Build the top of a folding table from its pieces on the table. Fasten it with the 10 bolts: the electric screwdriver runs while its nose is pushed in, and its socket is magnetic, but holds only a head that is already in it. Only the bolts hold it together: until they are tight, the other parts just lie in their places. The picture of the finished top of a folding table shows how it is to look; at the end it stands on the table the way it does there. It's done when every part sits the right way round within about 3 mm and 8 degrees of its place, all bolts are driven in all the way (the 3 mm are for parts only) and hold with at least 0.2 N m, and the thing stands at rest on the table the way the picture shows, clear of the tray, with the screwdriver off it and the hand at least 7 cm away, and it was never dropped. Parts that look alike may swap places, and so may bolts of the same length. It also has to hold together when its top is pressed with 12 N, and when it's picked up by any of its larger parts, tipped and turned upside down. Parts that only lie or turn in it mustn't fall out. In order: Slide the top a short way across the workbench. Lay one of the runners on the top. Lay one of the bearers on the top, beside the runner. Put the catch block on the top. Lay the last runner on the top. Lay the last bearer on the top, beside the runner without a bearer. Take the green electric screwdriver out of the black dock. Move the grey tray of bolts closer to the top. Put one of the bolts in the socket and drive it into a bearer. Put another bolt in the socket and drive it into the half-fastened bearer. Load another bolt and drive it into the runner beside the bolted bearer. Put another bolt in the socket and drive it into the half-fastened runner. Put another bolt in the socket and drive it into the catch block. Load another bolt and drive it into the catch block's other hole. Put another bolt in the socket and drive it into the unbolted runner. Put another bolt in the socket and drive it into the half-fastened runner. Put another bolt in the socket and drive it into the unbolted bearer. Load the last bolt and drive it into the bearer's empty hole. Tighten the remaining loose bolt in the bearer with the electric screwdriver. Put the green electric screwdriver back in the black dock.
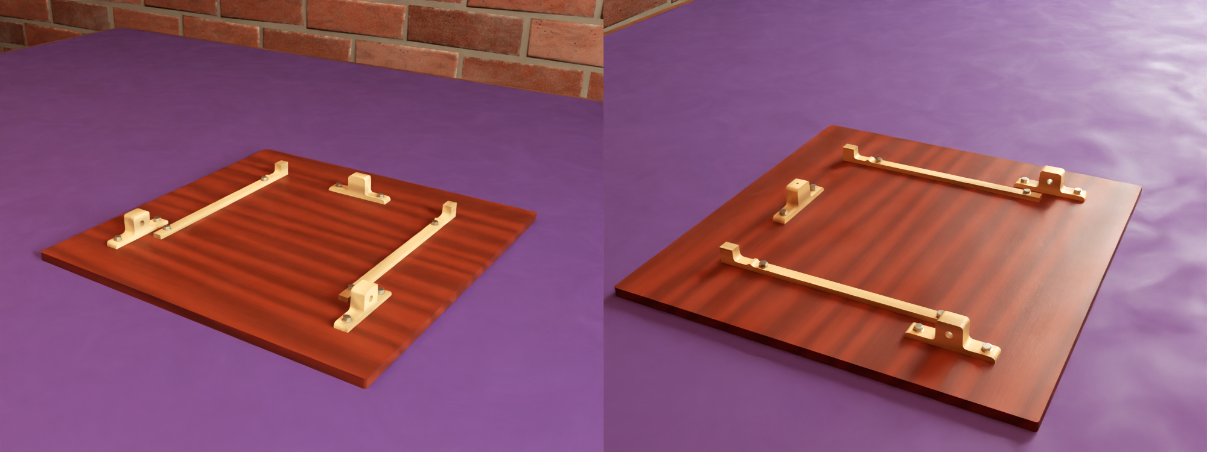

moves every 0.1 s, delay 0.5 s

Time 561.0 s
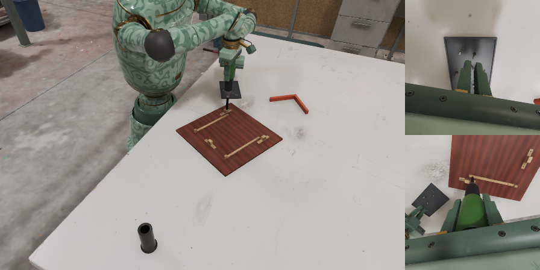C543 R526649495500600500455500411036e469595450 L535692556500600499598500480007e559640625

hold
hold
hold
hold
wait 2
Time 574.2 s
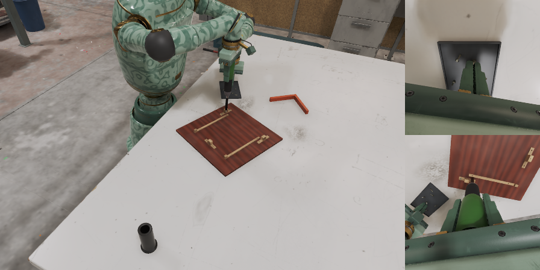C543 R526650495499600500455500411036e469596451 L535699556500600500598500480002e557646626

hold
hold
hold
hold
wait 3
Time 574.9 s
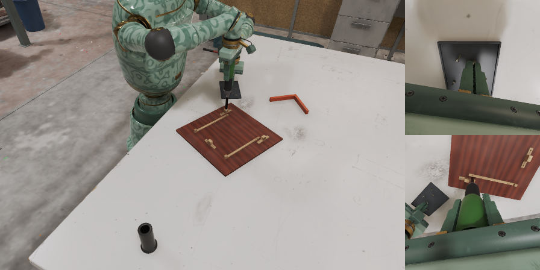C543 R526649495499600500455500411036e469595451 L535699556500600500598500480002e557646626

hold
hold
hold
hold
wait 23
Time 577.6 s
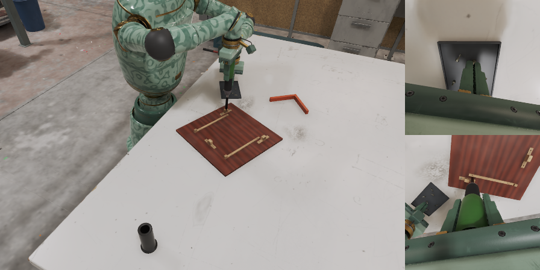C543 R526649495499600500455500411036e469595451 L535699556500600500598500480002e557646626

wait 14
R499499500
R500503500
R501507500
R500509500
R500508500
R499506501
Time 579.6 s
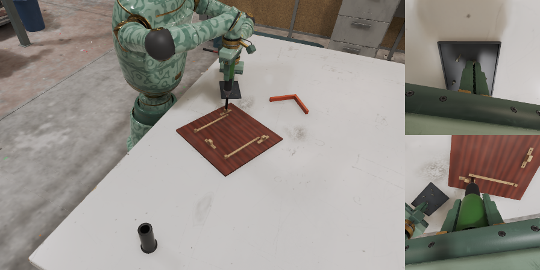C543 R526649495499600500455500411036e469595451 L535699556500600500598500480002e557646626

R499503501
R499502500
hold
R500500500
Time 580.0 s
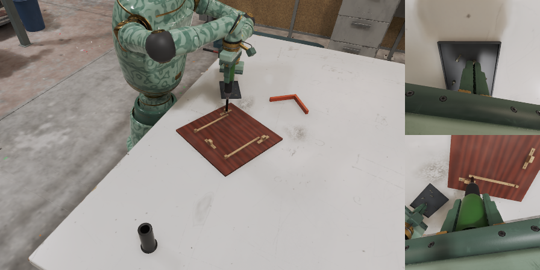C543 R526652495499600500455500411036e469597450 L535699556500600500598500480002e557646626

hold
R499500501
R499501501
hold
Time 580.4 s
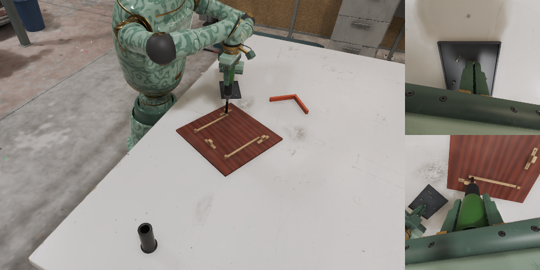C543 R526655495500600500455500411036e469598450 L535699556500600500598500480002e557646626

hold
hold
hold
hold
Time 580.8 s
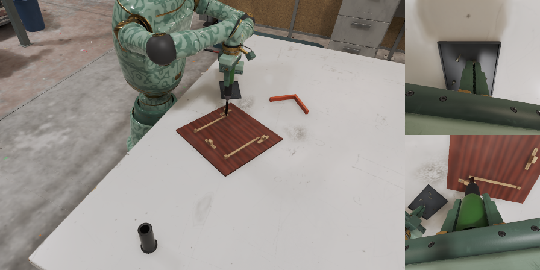C543 R526656495499600500455500411036e470599450 L535699556500600500598500480002e557646626

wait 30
L499499500
R499500500 L499496500500498500500
R499502500 L499491500500492500500
R500504501 L499486500500485501500
R500504501 L499481498500477502500
R500505501 L499478495499468503500
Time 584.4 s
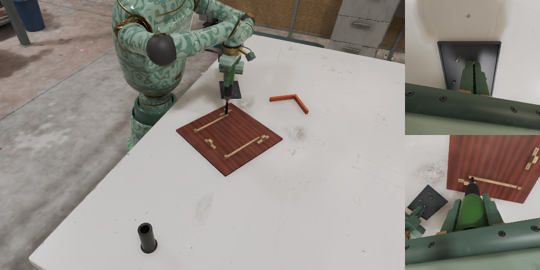C543 R526656495499600500455500411036e470599450 L535699556500600500598500480002e557646626

R499504500 L499480489498461505500e505485497
L499484484497456508500
L499490477495454512500
L499495472494454515500
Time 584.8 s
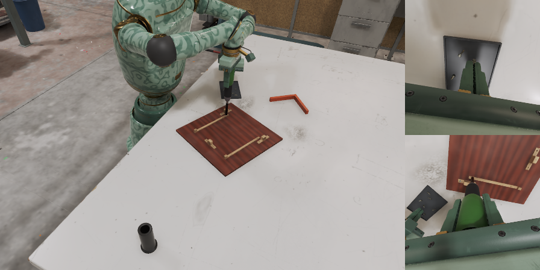C543 R526657495499600500455500411036e470599450 L535695556499600499600501496002e558643625

L498498469494455518500e497512498
L499499467495455520500
L499500467497455522500
L499500467499456524500
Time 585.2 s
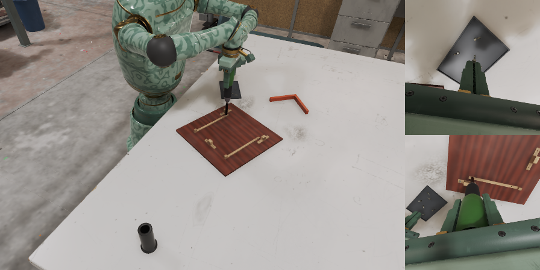C543 R526658495500600500455500411036e470600450 L535687551492599494584510553002e560636623

L498500467501458526500
L498499467502460528500
L498500469503464528500
L498502471504467526500
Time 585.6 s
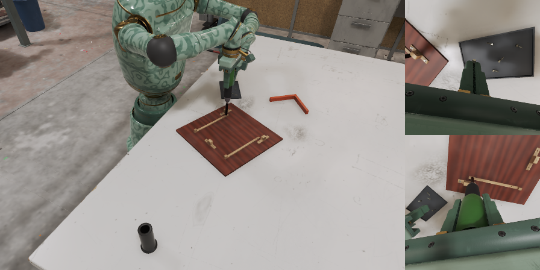C543 R526658495499600500455500411036e470600450 L534687538476594476528530591002e560639622

L497506475504474522500
L496511479503481517500
L495515485501488511500
L495516490500494506500
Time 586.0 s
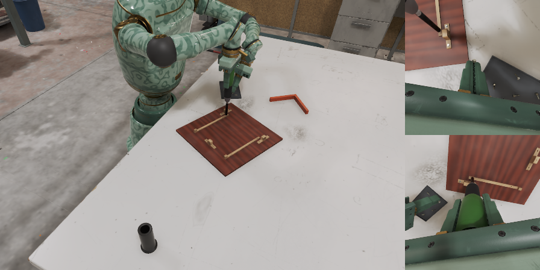C543 R526658495499600500455500411036e470600450 L533687524460582459460524588002e558643619

L496515495500498502500
L497513497
L498509498
L499506500
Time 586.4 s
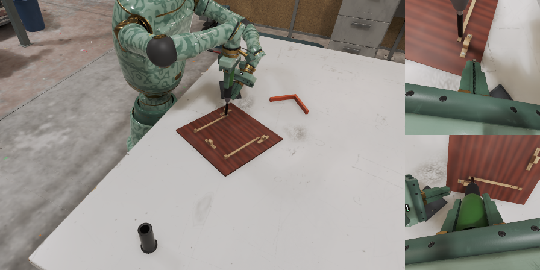C543 R526658495499600500455500411036e470600450 L532690513453572449428502569002e555648614

L500504501
hold
hold
hold
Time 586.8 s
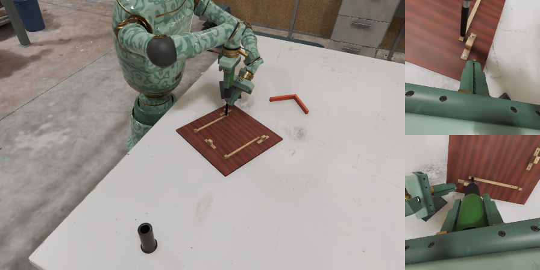C543 R526658495499600500455500411036e470600450 L530696511452570447425499567002e553653612

hold
hold
hold
hold
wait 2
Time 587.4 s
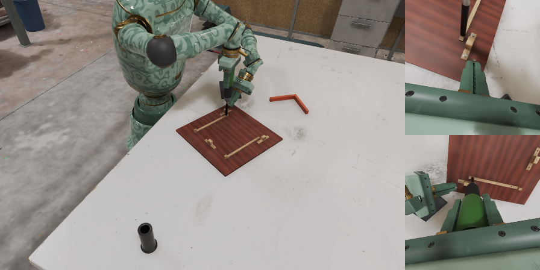C543 R526658495500600500455500411036e470600450 L530696511452570447425500567002e552654612

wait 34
R500503500
R500504500
R500504500
hold
R500504500
hold
hold
hold
R499504500
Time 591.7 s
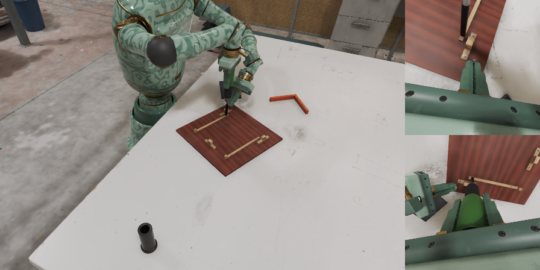C543 R526658495499600500455500411036e470600450 L530696511452570447425500567002e552654612

hold
hold
hold
hold
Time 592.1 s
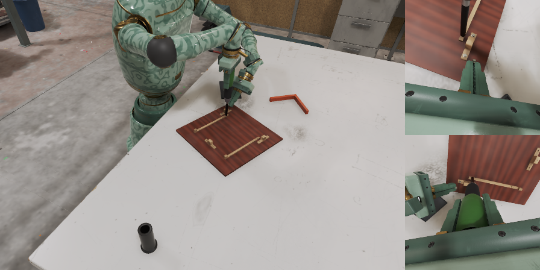C543 R526659495499600500455500411036e470600450 L530696511452570447425500567002e552654612

hold
hold
R500504500
hold
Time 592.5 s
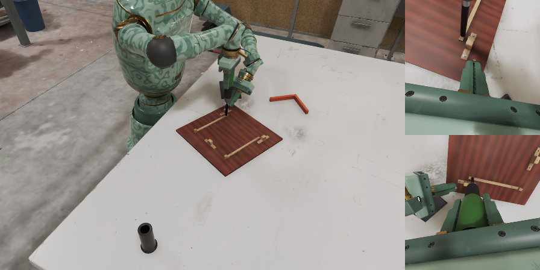C543 R526659495500600500455500411036e470601450 L530696511452570447425500567002e552654612

hold
hold
hold
hold
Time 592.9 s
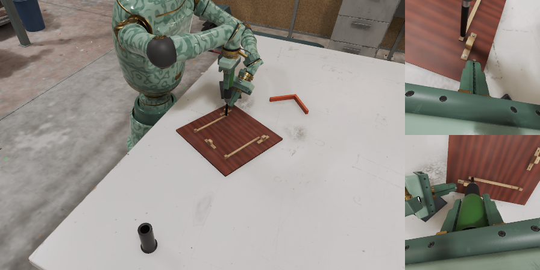C543 R526659495500600500456500410036e470601450 L530696511452570447425500567002e552654612

hold
hold
hold
hold
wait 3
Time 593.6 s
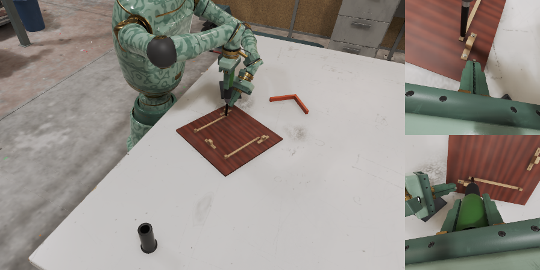C543 R526659495500600500455500411036e470601450 L530696511452570447425500567002e552654612

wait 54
R500502500
R499500500
R499498500
R499493500
R499487500501500499500
R497479500
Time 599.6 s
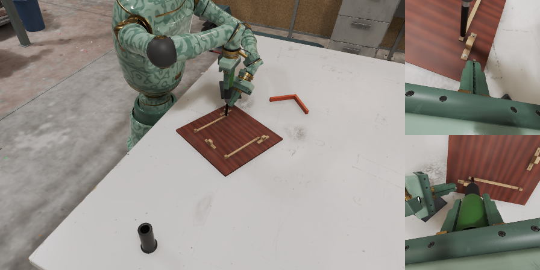C543 R526659495500600500455500411036e470601450 L530696511452570447425500567002e552654612

R495477500503500497500e490495496 L500502501500500500500
R494478500505500495500 L501500501499500501500e497505502
R492479499508500493500 L501497501498500502500
R489480499510500491500 L500492501497500503500
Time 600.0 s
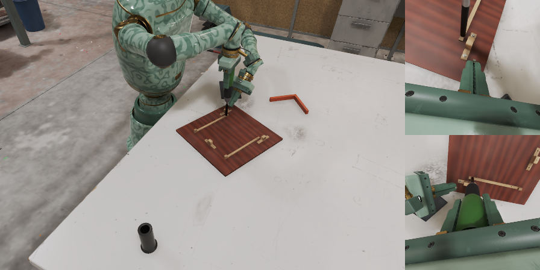C543 R526658495500600500455500411036e470600450 L530696511452570447425500567002e552654612

R487482499513500489500 L499488502495500504500
R487485500513500489500 L499486501494500505500
R488489501512500490500 L500486501493500506500
R490493501510500491500 L501487501494500506500
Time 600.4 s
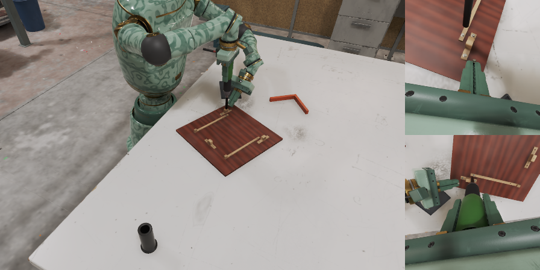C543 R524649495504600505455506411036e465598448 L531696511452569446425500567002e552655613

R493497501507500493500 L500489501495500505500
R496498501505500496500 L500492501496500503500
R499500501503500498500 L500494501497500502500
R500500502
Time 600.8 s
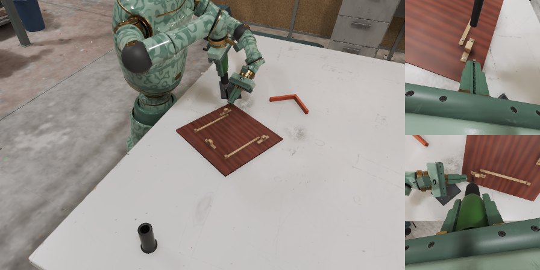C543 R519642494519596522458528414036e451602442 L531692511448563442425500566002e552656615

hold
hold
R499499500
hold
